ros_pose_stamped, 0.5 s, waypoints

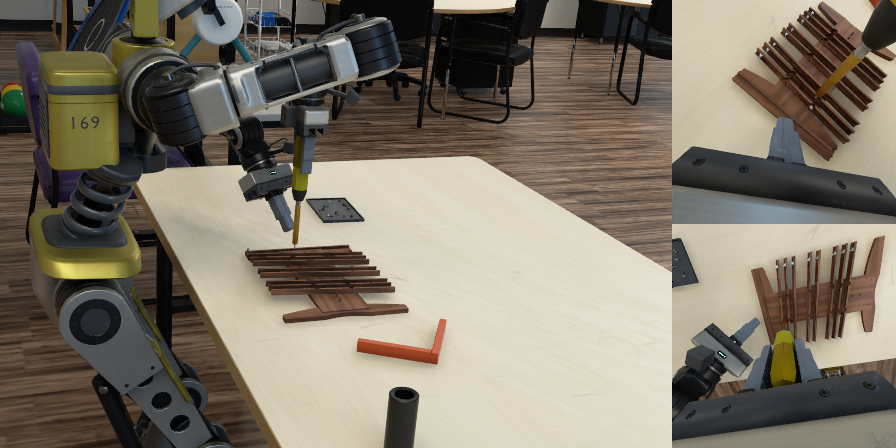R 342 19 968, 0 4 -100, 0 -100 -4, 31. L 350 103 813, 29 -56 -77, -89 -45 0, 0. Base. Camera -263 -1587 1481, 37 86 -34, 93 -37 7
right_pose: {position: {x: 0.3421, y: 0.0193, z: 0.9676}, orientation: {x: -1.000, y: 0.000, z: 0.002, w: 0.021}}
right_gripper: {position: 0.0307}
left_pose: {position: {x: 0.3502, y: 0.1034, z: 0.8132}, orientation: {x: 0.802, y: -0.493, z: 0.288, w: 0.174}}
left_gripper: {position: 0.0000}
base: {forward: 0.0000, left: 0.0000, turn_left: 0.000}

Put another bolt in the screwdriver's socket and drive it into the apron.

right_pose: {position: {x: 0.3362, y: 0.0203, z: 0.9633}, orientation: {x: -1.000, y: -0.002, z: 0.004, w: -0.001}}
right_gripper: {position: 0.0207}
left_pose: {position: {x: 0.3427, y: 0.0980, z: 0.8051}, orientation: {x: 0.814, y: -0.471, z: 0.294, w: 0.172}}
base: {forward: -0.0001, left: 0.0000, turn_left: 0.000}
